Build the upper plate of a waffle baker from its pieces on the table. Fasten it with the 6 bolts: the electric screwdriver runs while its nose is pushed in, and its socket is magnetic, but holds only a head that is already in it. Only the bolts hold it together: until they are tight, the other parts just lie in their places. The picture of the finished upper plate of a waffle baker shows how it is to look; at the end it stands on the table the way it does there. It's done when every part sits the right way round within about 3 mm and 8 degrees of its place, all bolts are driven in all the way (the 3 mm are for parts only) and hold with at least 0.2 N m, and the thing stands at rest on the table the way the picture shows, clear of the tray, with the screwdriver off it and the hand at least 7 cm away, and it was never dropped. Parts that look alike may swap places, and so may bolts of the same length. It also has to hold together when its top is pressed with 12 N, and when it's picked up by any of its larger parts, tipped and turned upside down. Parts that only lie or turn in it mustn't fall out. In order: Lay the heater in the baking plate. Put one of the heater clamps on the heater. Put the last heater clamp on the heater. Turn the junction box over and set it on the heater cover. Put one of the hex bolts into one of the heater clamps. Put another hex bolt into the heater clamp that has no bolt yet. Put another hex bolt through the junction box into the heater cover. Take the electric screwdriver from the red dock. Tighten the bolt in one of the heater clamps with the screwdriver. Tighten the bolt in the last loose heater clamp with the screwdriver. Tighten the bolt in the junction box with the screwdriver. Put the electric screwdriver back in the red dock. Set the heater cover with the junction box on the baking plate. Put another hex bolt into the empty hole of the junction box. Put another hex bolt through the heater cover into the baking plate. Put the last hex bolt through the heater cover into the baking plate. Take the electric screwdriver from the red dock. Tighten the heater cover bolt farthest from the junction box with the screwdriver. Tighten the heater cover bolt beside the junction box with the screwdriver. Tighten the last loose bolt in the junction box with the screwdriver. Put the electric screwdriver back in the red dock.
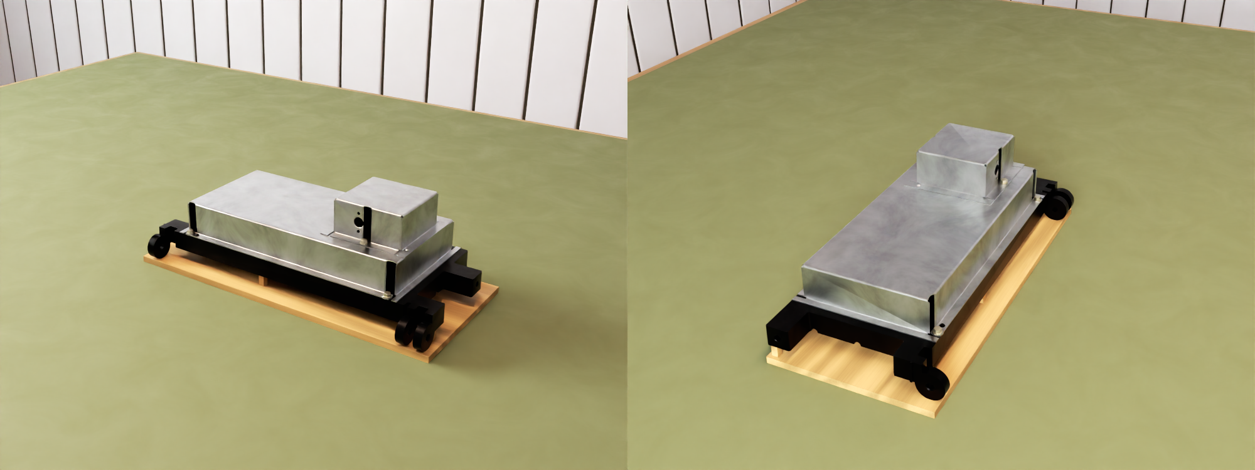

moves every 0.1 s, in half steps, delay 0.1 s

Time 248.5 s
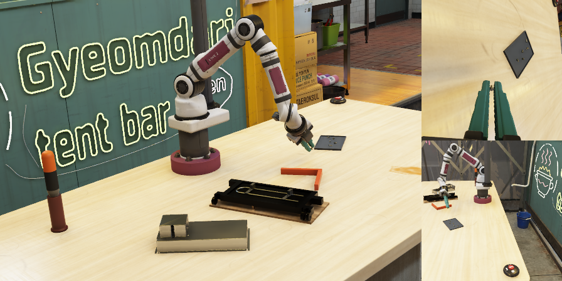C519 R571681734533572561562435543006

R444492401456444474500
R440492402455442477500
R437492402457440479500
R435492403456438482500
R433492403459436485500
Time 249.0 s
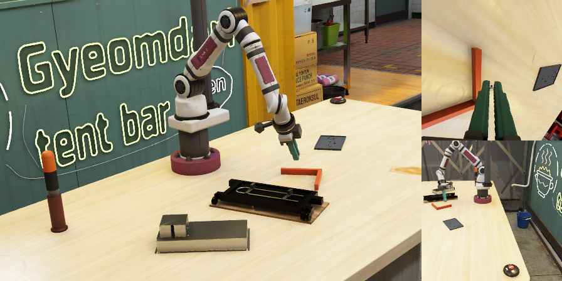C519 R555678709525586545514451586006

R430494405461436488500
R427496408463434489500
R426494410462432492500
R426490410465432495500
R425490412466430500500
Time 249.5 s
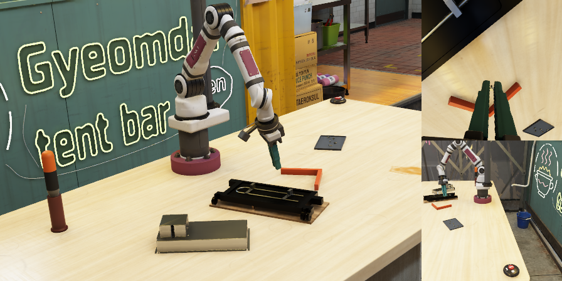C519 R536676686515595526456483588006

R427492415467432501500
R435494427474440503500
R446496441480452504500
R460506458485466504500
R473516470490478503500
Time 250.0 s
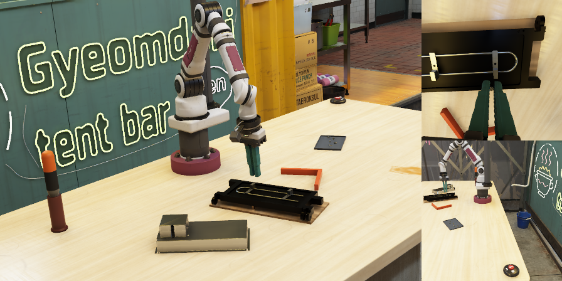C519 R520675667506599509418500557006

R483522483
R490522490497498503500
R496518495
R499514498
R500510500
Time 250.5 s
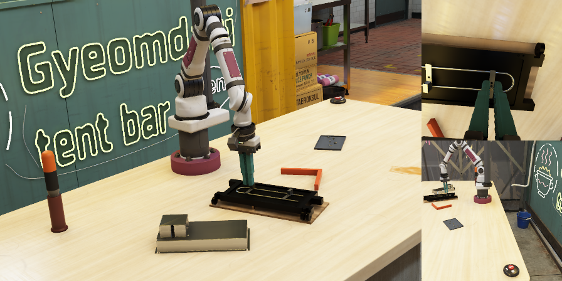C519 R517680664504600506414500551006

R500506500
R500504500
R500504500
hold
hold
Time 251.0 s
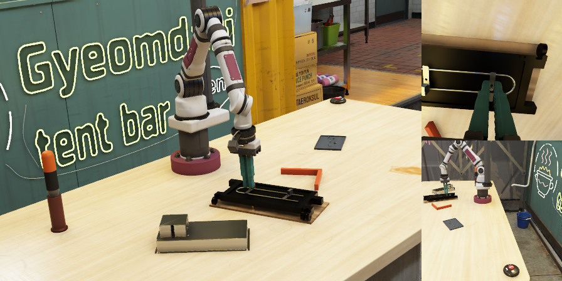C519 R516681664504600506414500551006

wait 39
R500502500
R500504500
R500506500
R500508500
hold
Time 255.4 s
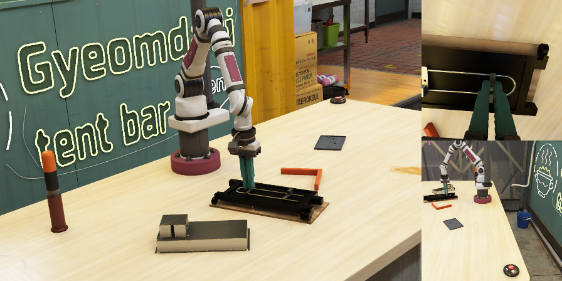C519 R516683664504600506414500551006

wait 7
R498502501
R500498503501500502500
R501498504500500500500
R503498503497500500500
R501500502494500499500
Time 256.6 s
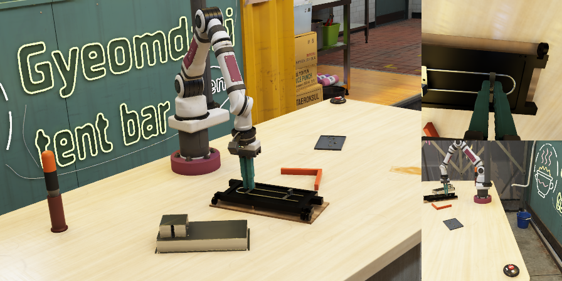C519 R517682665504600506414500551006

R500502500496498498500
hold
R500502500506500501500
R498502501504502502500
R497502500498500504500
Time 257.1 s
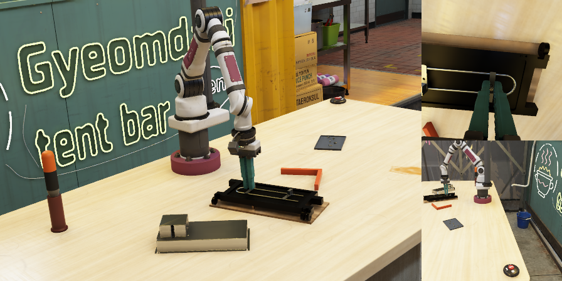C519 R517683665504600506414500551006

hold
R502502499499500498500
hold
hold
hold
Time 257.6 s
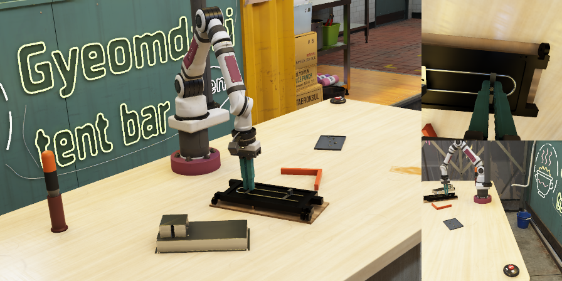C519 R517683665504600504414501551006

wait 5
R501500502503500500500
R501502502504500502500
R500504500
hold
R500502500
R500504500
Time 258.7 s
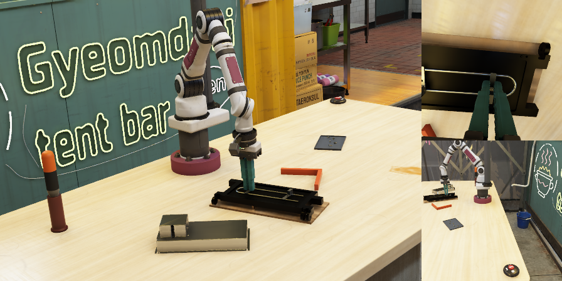C519 R517684665503600506414500551006

hold
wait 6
R498502501501500502507
hold
hold
hold
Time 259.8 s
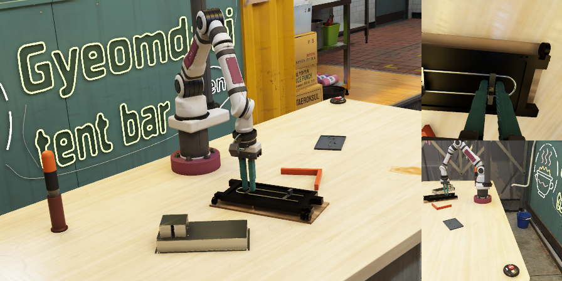C519 R517684665503600507414499551013

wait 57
R500498500
R499482496
R498462491
R517446486497502500500
R543442483496506501500
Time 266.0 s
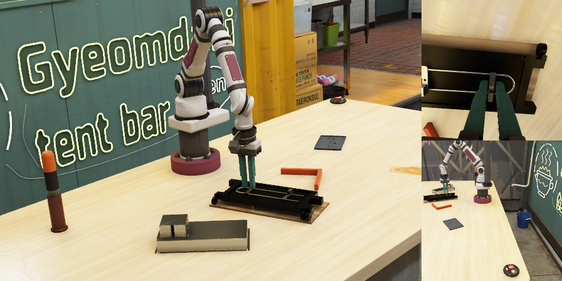C519 R517679664503600506414499551013

R572462477497508503500
R594488472495508504500
R601504471494508502500
R595506474493508501509
R570514481494506499500
